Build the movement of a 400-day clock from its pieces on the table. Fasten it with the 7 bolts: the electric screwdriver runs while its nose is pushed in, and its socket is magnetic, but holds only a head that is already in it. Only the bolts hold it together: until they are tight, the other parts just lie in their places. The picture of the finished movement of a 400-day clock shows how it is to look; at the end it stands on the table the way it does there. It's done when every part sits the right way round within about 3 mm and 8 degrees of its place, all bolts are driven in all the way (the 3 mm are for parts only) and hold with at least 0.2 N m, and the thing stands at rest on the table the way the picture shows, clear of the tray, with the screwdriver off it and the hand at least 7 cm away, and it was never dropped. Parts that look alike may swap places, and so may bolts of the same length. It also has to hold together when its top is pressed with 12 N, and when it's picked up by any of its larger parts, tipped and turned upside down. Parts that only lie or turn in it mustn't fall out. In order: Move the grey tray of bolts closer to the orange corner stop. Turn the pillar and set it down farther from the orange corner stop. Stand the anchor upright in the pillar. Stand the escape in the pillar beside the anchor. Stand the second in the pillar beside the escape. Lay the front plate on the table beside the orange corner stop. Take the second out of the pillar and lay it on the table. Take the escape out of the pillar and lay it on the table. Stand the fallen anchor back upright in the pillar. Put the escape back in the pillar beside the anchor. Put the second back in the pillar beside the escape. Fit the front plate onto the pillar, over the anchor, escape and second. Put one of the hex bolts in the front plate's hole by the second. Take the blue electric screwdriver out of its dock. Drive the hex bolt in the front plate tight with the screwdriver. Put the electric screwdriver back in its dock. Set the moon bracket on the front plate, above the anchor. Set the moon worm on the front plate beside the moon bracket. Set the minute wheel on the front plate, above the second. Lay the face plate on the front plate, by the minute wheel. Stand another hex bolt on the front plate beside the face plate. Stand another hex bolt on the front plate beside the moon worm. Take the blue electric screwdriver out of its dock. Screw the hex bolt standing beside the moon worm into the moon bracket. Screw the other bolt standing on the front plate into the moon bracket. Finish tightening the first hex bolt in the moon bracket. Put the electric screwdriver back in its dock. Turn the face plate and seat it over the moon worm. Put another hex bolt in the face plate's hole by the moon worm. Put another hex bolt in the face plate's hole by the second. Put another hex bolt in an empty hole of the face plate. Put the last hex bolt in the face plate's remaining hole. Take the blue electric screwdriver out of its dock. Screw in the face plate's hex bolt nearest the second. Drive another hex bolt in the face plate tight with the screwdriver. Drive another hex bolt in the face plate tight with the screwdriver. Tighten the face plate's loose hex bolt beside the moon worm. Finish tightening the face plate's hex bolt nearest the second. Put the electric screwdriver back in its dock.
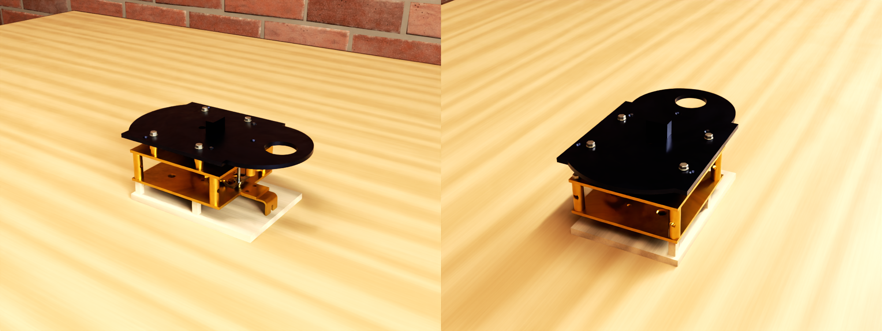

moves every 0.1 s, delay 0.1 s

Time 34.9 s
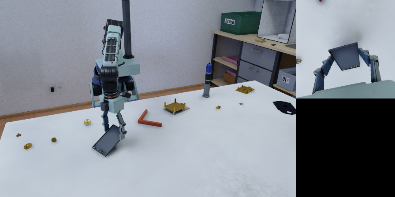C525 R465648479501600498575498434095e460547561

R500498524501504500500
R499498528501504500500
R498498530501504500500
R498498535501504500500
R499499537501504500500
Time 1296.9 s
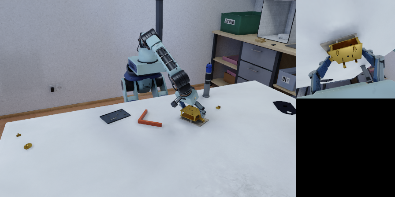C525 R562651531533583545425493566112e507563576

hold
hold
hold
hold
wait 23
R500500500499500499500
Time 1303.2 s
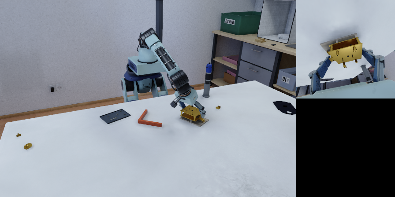C525 R562651531534583545426495567112e506563577

hold
R500500500
hold
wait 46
R500500500500500500500
R500501500499500499500
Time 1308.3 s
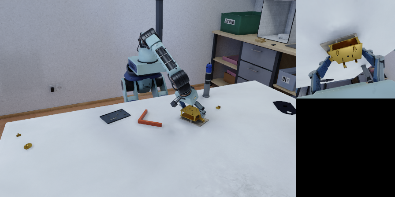C525 R562651531534583545426493567112e506563577

R500501500498500498500
hold
hold
hold
hold
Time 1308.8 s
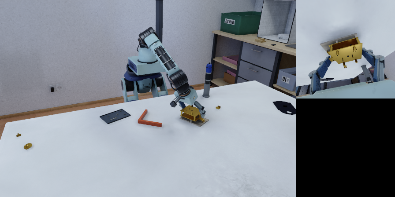C525 R562651531535583544426496567112e505561577

hold
hold
hold
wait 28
R501501500500500501500
R501500500501500501500
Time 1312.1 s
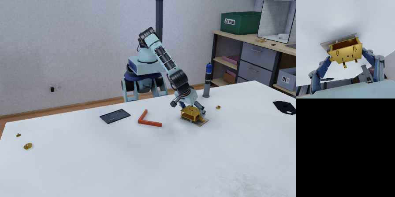C525 R562651531535583544426496567112e505561577

R500500500501500502500
R500499500501500502500
hold
R500500500
hold
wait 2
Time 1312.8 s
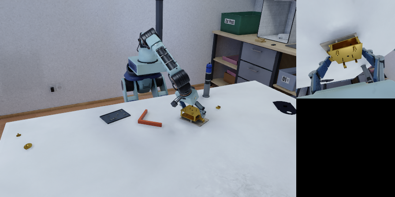C525 R562651531533583545426493567112e507563577

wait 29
R500500500501501500500
R500501500501502500500
hold
R499501500
hold
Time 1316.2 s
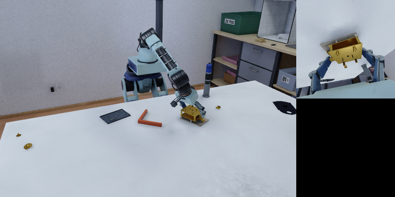C525 R562651531534583545427493568112e506563577

hold
hold
hold
hold
hold
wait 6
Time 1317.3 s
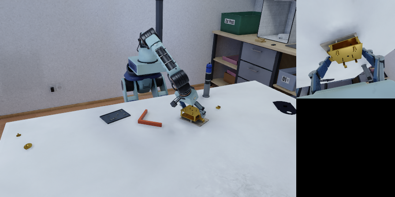C525 R562651531534583545427493568112e506563577

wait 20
R500500499501499500500
R500500499501497500500
hold
hold
hold
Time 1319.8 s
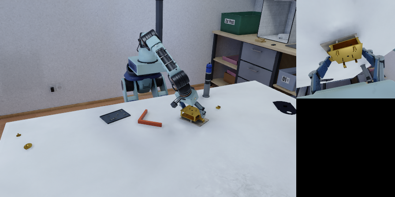C525 R562651531533582546426493567112e507565576

hold
hold
hold
hold
hold
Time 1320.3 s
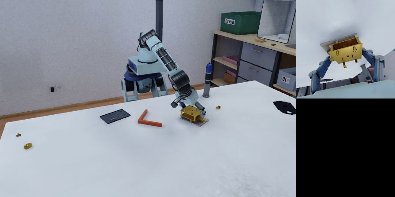C525 R562651531533582546426493566112e507565576

hold
hold
hold
hold
hold
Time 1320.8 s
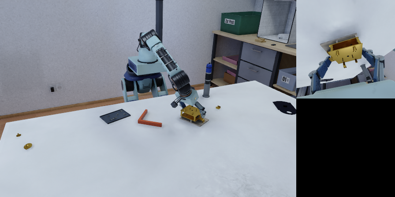C525 R562651531533582546426493566112e507565576

hold
hold
hold
hold
hold
hold
hold
hold
hold
hold
hold
hold
hold
hold
hold
hold
hold
hold
hold
R500500501500501500500
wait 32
R499500500500501500500
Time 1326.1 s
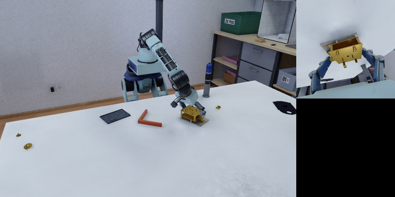C525 R562651531534582546426493567112e507564576

R499500500499502500500
hold
hold
hold
hold
hold
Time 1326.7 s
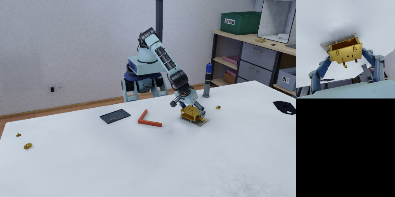C525 R562651531535583544427494568112e505562577

hold
hold
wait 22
R500500500501499501500
R501500500
hold
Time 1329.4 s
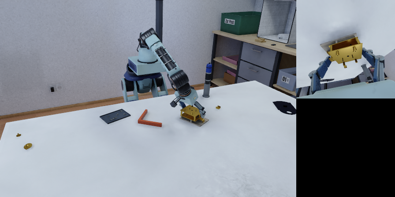C525 R562651531534583545427493568112e506563576

R500501500500499500500
hold
hold
hold
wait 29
R499500501501500501500
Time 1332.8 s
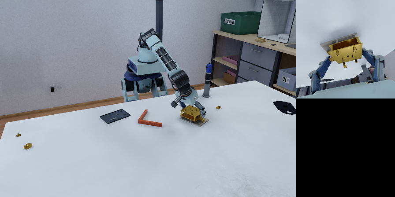C525 R562651531534583545426494567112e507563576

hold
hold
hold
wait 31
R500500500500500500500
R500500500498500498500
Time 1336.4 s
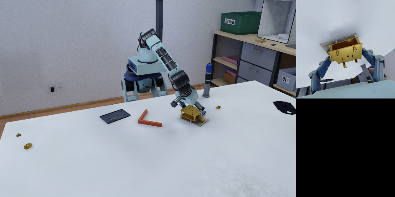C525 R562651531533583545426493567112e507564576

R500500500497500498500
R500500500
hold
hold
hold
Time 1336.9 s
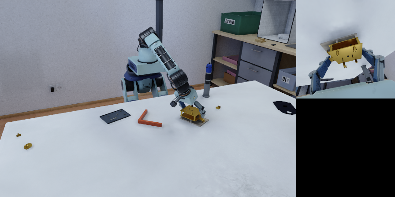C525 R562651531535583543426496567112e505561577

hold
hold
hold
hold
hold
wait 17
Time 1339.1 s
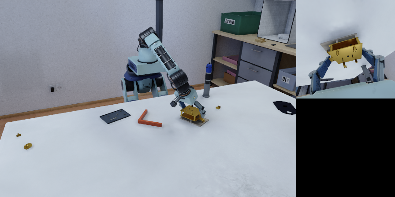C525 R562651531535583543426496567112e505561577

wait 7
R500500500501500500500
R500500500501500501500
R501500500501500501500
R500500500501500501500
hold
hold
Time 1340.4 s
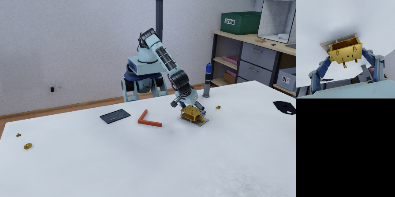C525 R562651531534583545426494567112e506563576

hold
hold
hold
hold
hold
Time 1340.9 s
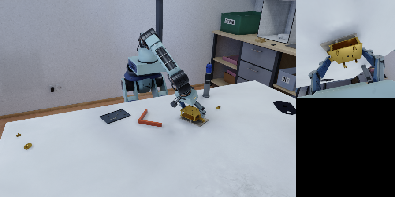C525 R562651531534583545426494567112e506563576

hold
hold
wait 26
R500500500501500501500
R500499500
hold
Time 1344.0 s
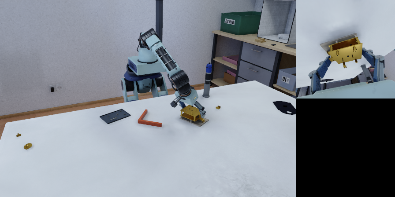C525 R562651531533583545426493567112e506563576

R500500500
hold
hold
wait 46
R501501500500499500500
hold
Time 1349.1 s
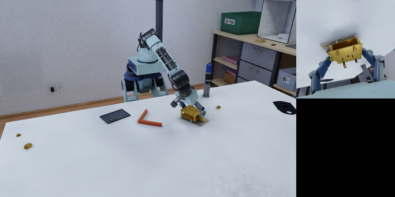C525 R562651531533583545426493567112e507564576

hold
hold
hold
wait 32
R500501501500500500500
R500501500499500499500
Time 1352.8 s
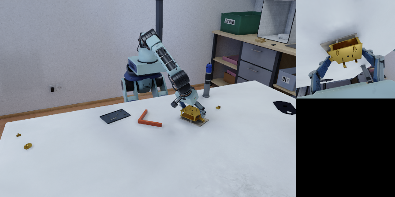C525 R562651531533583545426494567112e507564576

R500501500498500499500
R500501500499500499500
hold
hold
hold
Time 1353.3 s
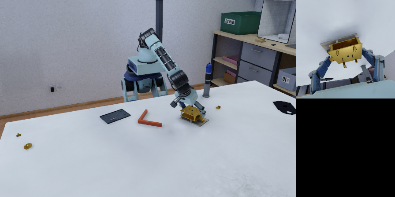C525 R562651531535583544426496567112e505563577

hold
hold
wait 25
R500500500500500501500
R500500500501501502500
R500499499
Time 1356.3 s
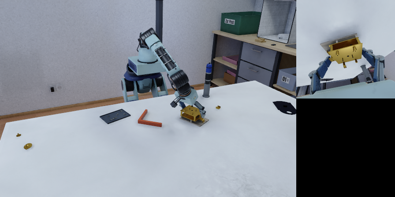C525 R562651531534583544426495567112e506563577

R500499499501501501500
hold
R500500500
hold
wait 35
R500500501501499500500
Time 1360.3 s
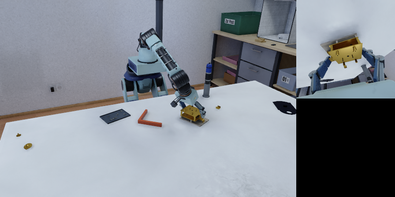C525 R562651531533583545427493568112e507563576

R501500501501498500500
hold
hold
hold
hold
hold
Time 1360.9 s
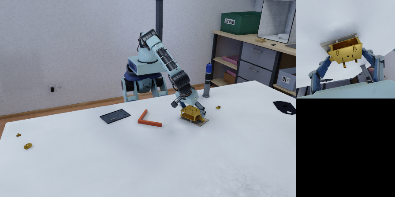C525 R562651531533582546425493566112e507564576

hold
hold
hold
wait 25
R500500500500500499500
R500501500499500498500
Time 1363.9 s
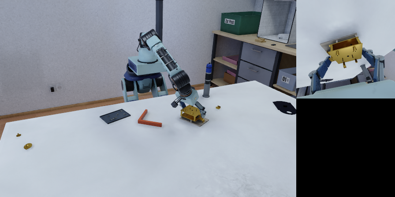C525 R562651531533582546425493566112e507564576

R500501501498500498500
hold
hold
hold
hold
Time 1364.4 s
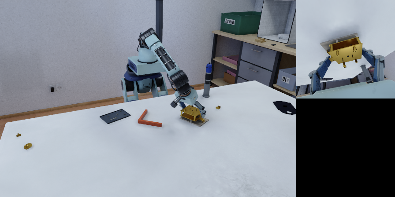C525 R562651531535582544425496566112e505563577

hold
hold
hold
hold
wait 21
R500500499500500500500
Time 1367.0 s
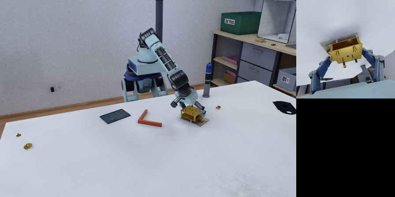C525 R562651531535582545425496566112e505563576

R500500499501501501500
hold
R500499500501501501500
R500499500501501501500
hold
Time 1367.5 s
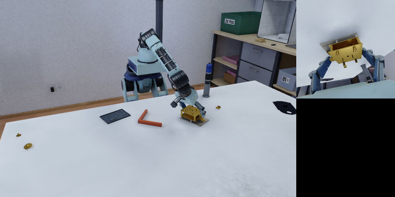C525 R562651531534582545426494567112e506563576

hold
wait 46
R500500500
R500500499500499501500
R500500499499499501500
hold
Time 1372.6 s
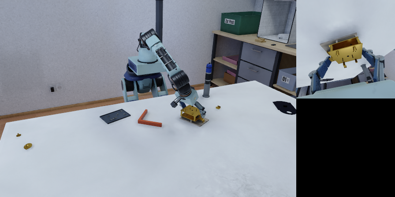C525 R562651531534582545426493567112e507564576

hold
hold
hold
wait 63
R500501500499500499500
R500501500498500498500
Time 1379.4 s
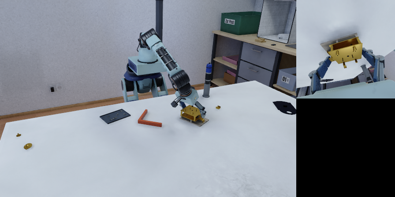C525 R562651531533583545426494567112e507563576

R500501500
hold
hold
hold
hold
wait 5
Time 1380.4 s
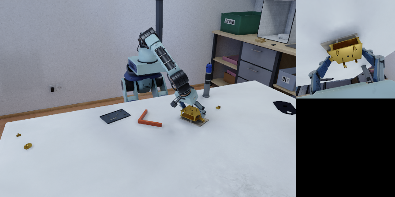C525 R562651531535583544426496567112e505562577

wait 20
R500501500500500501500
R500500500501500501500
R500500500501500502500
R501499500
R500499500501500501500
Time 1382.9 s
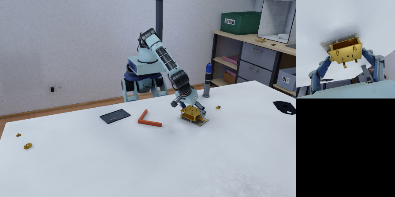C525 R562651531533583544426494567112e506563577

R500500500
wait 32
R500500500
hold
hold
hold
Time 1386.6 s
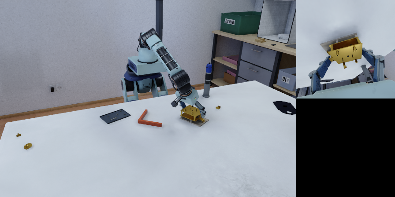C525 R562651531533583545426493567112e507563576

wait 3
R500500500501501499500
R499500500
hold
R499500500500501500500
hold
hold
